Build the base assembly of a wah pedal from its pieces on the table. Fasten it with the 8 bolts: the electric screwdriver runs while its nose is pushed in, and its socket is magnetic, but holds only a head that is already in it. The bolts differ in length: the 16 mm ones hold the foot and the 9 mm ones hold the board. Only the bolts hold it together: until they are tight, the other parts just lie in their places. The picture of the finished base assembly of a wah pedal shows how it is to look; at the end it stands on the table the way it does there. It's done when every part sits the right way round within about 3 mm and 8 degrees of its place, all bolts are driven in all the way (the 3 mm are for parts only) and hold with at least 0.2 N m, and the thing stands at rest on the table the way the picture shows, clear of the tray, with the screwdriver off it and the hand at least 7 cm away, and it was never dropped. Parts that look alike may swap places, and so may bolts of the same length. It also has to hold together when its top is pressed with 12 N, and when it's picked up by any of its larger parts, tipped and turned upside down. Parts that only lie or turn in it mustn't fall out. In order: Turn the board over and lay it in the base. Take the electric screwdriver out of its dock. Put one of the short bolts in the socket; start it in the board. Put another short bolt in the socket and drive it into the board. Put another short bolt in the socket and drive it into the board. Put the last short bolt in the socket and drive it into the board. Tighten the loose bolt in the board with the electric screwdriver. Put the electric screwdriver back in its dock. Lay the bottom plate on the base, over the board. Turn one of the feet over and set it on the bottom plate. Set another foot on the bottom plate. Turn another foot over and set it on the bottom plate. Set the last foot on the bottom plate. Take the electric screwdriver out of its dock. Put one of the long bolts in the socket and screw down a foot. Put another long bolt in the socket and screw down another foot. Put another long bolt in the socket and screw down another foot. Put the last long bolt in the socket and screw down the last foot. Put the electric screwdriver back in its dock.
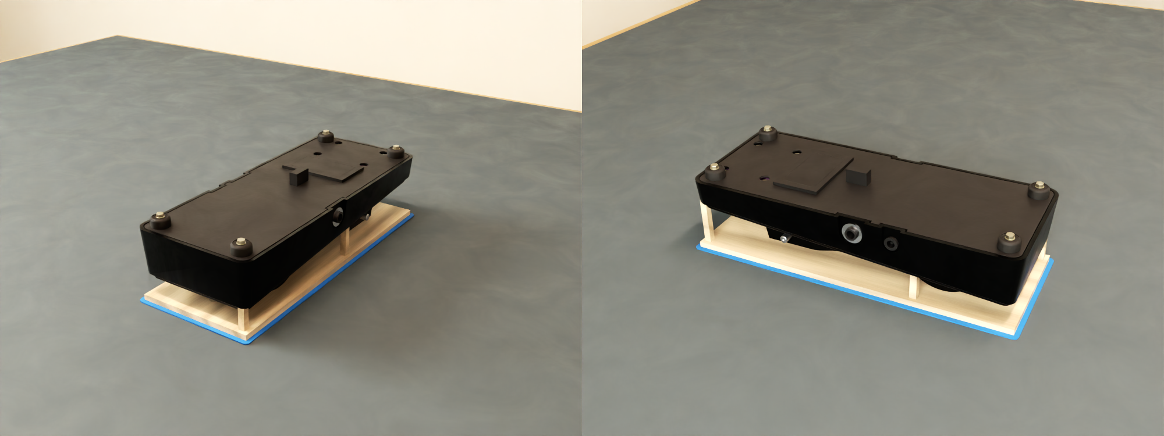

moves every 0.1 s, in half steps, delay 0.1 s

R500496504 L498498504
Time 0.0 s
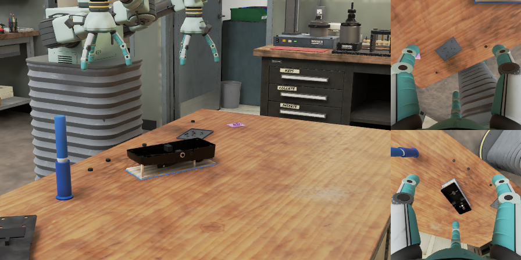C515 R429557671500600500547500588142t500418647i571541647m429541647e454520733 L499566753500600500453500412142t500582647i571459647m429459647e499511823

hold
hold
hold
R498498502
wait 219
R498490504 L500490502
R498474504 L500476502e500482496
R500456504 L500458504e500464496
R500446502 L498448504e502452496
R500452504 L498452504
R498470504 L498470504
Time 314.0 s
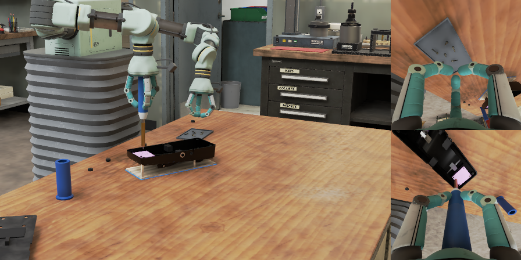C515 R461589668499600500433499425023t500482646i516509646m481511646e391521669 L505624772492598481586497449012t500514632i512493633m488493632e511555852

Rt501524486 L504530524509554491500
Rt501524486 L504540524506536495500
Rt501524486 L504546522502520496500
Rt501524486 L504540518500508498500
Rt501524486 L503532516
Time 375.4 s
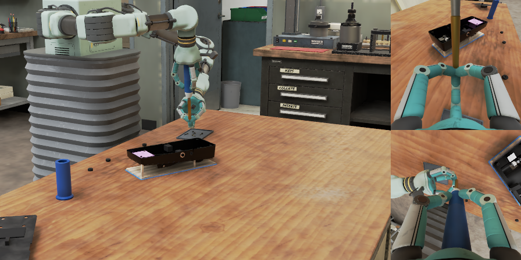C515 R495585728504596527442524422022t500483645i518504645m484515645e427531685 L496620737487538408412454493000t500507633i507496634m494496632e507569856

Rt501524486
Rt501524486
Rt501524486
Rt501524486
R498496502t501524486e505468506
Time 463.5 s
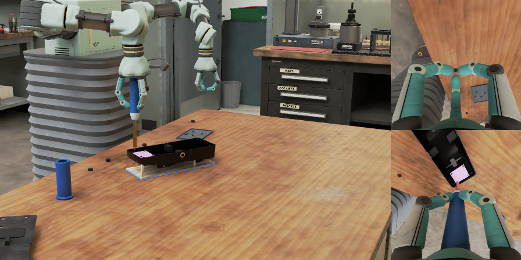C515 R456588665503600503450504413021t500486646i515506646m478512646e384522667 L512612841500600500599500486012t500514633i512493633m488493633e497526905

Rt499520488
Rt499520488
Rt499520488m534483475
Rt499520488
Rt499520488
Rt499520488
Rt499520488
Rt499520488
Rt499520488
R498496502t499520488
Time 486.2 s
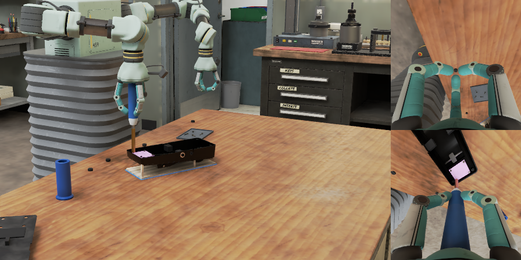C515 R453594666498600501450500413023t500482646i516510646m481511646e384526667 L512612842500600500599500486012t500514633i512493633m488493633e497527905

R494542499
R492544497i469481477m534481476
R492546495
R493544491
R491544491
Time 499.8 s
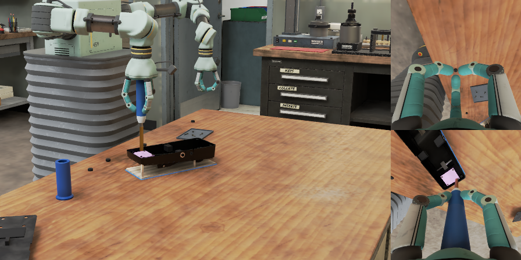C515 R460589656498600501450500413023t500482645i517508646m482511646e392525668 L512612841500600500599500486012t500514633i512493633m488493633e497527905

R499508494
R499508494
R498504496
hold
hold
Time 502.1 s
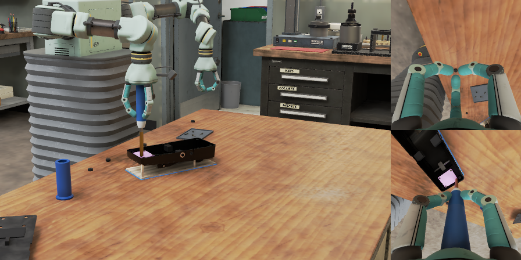C515 R460592655498600501450500413023t500482645i517508646m482511646e392527668 L512612841500600500599500486012t500514633i512493633m488493633e497527905

R502496502m533481476
hold
R499496506
R496496504
R492496503t501524486
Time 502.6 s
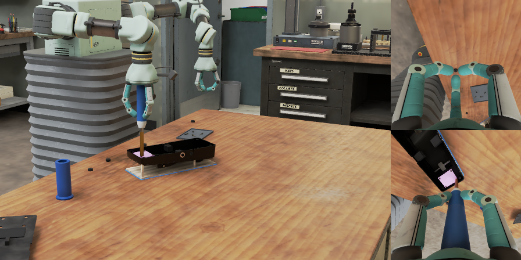C515 R461592655498600501450500413023t500482645i517508646m482511646e392527668 L512612841500600500599500486012t500514633i512493633m488493633e497527905

R492496499t501524486
R494496498
R498498496
R502496498
R504496500
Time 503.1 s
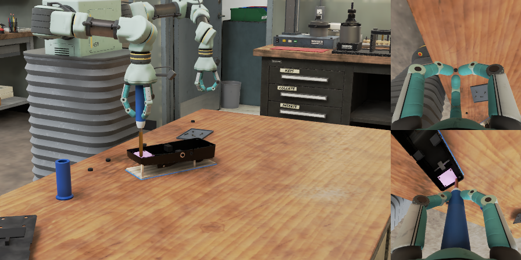C515 R460592654499600501450500413023t500482645i517508646m482511646e392527668 L512612841500600500599500486012t500514633i512493633m488493633e497527905

R504498504
R500498504498508500500
R498498504498522500500m533481475
R498496502498536500500
R498496502500546500500
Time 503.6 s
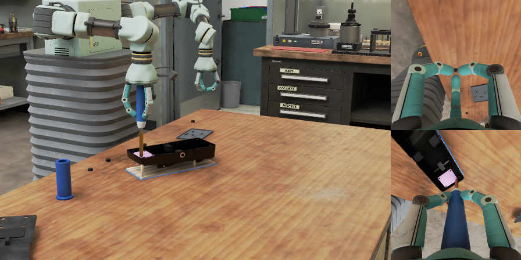C515 R461593655498600501444499417023t500482645i517508646m482511646e393527668 L512612841500600500599500486012t500514633i512493633m488493633e497527905

R498498502500550500500
R498498502500554500500
R498496500500558500500
R500494500498562500500
R498494500498566500500
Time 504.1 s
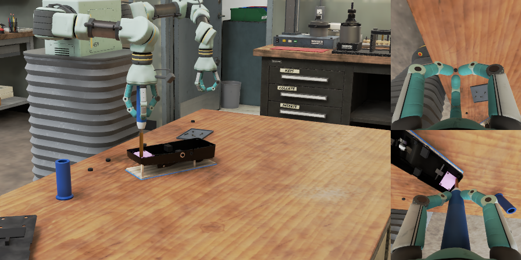C515 R461593655498600501417499445023t500482645i517508646m482511646e393528668 L512612841500600500599500486012t500514633i512493633m488493633e497527905

R498496502498568500500t501524485
R498496502500570500500t501524485
R498498502500570500500
R500500500500568500500t501524486
R498500502498564500500t501524486
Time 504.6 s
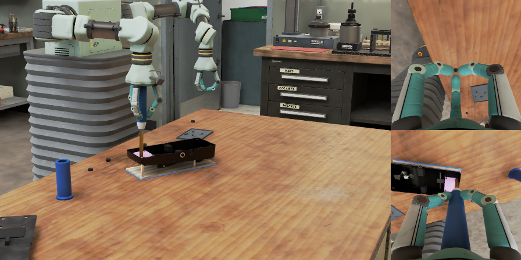C515 R461593654498600501400498493023t500482645i517508646m482511646e392530668 L512612841500600500599500486012t500514633i512493633m488493633e497527905

R498500502500550502500t501524486
R498500502500530500500t501524486
Rt501524486
Rt501524486m532481476
Rt501524486
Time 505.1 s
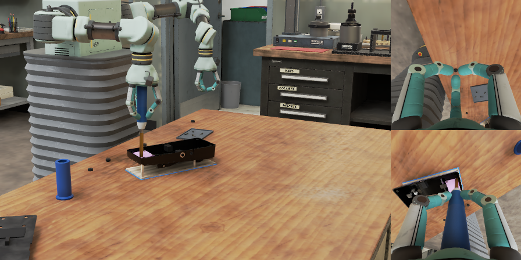C515 R461593654498600501402498521023t500482645i518508646m482511646e392531668 L512612841500600500599500486012t500514633i512493633m488493633e497527905

Rt501524486
Rt501524486
Rt501524486
Rt501524486
Rt501524486m532480476
Rt501524486
Rt501524486
Rt501524486i467484477
Rt501524486
Rt501524486
Rt501524485i467484476
Rt501524485
Rt501524485
Rt501524485
Rt501524486
Rt501524486
Rt501524486
Rt501524486
Rt501524486
Rt501524486
Rt501524486
Rt501524486
Rt501524486
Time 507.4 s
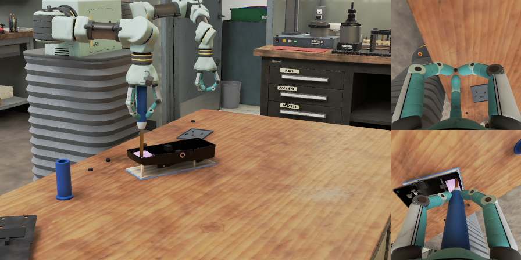C515 R461593654498600501402498521023t500482645i517508646m482511646e393531668 L512612842500600500599500486012t500514633i512493633m488493633e497527905

Rt501524486
Rt501524486
Rt501524486
Rt501524486
Rt501524486
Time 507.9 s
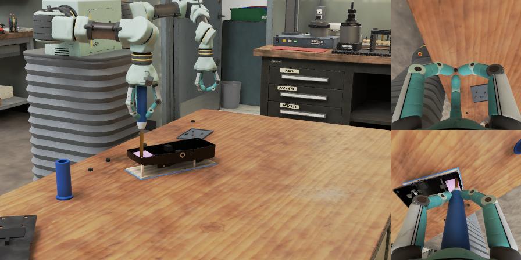C515 R461593654498600501402498521023t500482645i517508646m482511646e393531668 L512612842500600500599500486012t500514633i512493633m488493633e497527905

Rt501524486
Rt501524486
Rt501524486
Rt501524486
Rt501524486
Rt501524486
Rt501524486
Rt501524486
Rt501524486
Rt501524486
Rt501524486
Rt501524486
Rt501524486
Rt501524486
Rt501524486
Rt501524486
Rt501524486
Rt501524486
Rt501524486
Rt501524486
Rt501524486
Rt501524486
Rt501524486
Rt501524486
Rt501524486
Rt501524486
Rt501524486
R498510502t501524486
R496524502t501524486
R496536502t501524486
R494540499t501524486
R494544499i467483476
R494544498502498502500
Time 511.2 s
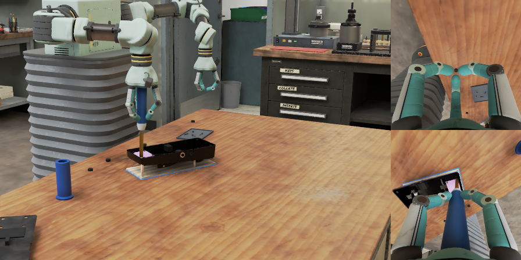C515 R461594655499600500402499521023t500483645i518508646m482511646e393532668 L512612842500600499599500486012t500514633i512493633m488493633e497526905

R492544495m532480476
hold
R490544495
hold
hold
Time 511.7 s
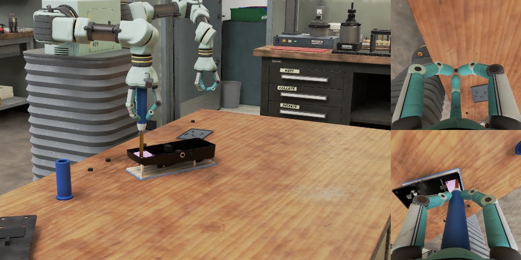C515 R461594654499600500402499521023t500483645i518508646m482511646e393532668 L512612842500600500599500486012t500514633i512493633m488493633e497526904

hold
hold
hold
hold
hold
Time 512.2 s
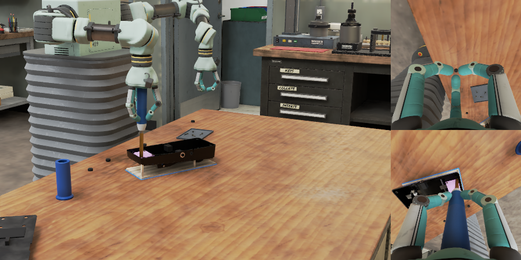C515 R461595654499600500402499521023t500483645i518508646m482511646e393532668 L512612842500600500599500486012t500514633i512493633m488493633e497526904

hold
hold
hold
R490544495
hold
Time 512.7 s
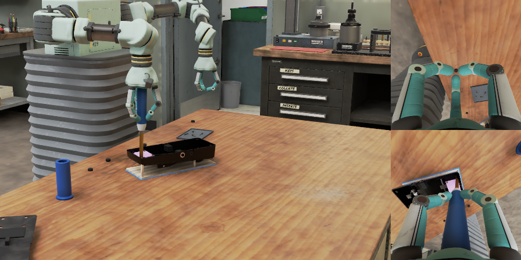C515 R461595654499600501402499521023t500483645i518507646m483512646e393532668 L512612842500600500599500486012t500514633i512493633m488493633e497526905

hold
hold
hold
hold
hold
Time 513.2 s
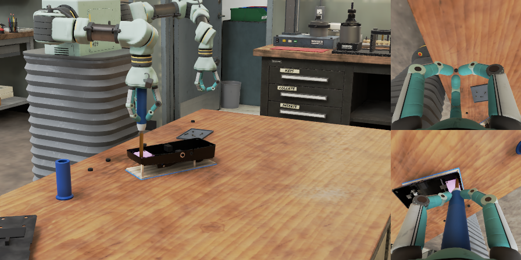C515 R461595654499600501402499521023t500483645i518507646m483512646e393532668 L512612842500600500599500486012t500514633i512493633m488493633e497526904

R492538495
R494526498
R496514498
R496504500
R496494502
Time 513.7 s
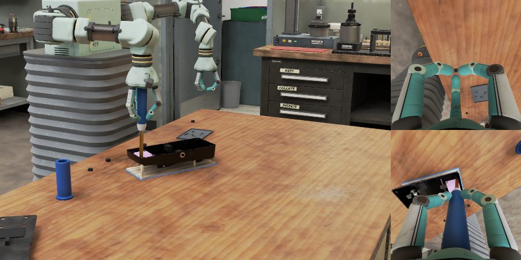C515 R461595654498600501402498521023t500483645i518507646m483512646e393532668 L512612842500600500599500486012t500514633i512493633m488493633e497527905

R496486502
R496478502
R496474502
R496464502m532480476
R496456502
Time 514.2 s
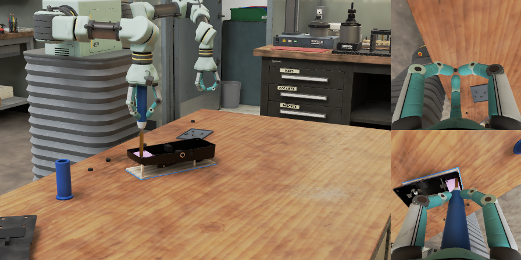C515 R461591654498600501402498521023t500482645i518507646m483511646e392529668 L512612841500600500599500486012t500514633i512493633m488493633e497527905

R498462502
R500474502
hold
hold
Ri467484476
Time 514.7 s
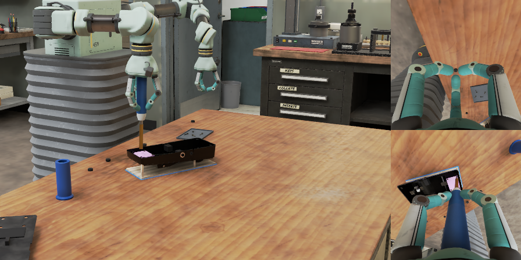C515 R461587654498600501402498521023t500482645i518507646m483511646e393527668 L512612841500600500599500486012t500514633i512493633m488493633e497526905

hold
hold
hold
hold
hold
hold
hold
hold
hold
Rm532481476
hold
hold
hold
hold
hold
hold
hold
hold
hold
hold
hold
hold
Rm532480476
hold
hold
hold
Rt500525485
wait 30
Ri467484477
hold
R498492502
R498480502
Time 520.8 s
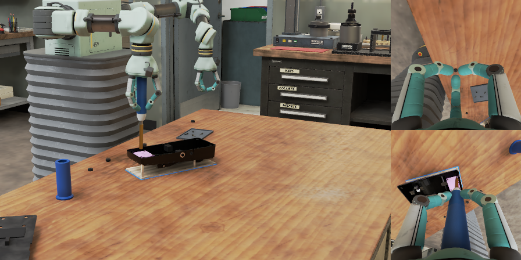C515 R461587654498600501402498521023t500482645i518507646m483512646e392527668 L512612841500600500599500486012t500514633i512493633m488493633e497527905

R498466502
R498450502
R496444502
R498444502
R498454502
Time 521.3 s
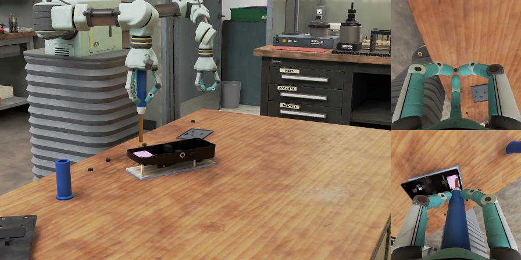C515 R461579654498600501402498521023t500482645i518507646m483512646e392523669 L512612841500600500599500486012t500514633i512493633m488493633e497527905

hold
R498486502
hold
hold
hold
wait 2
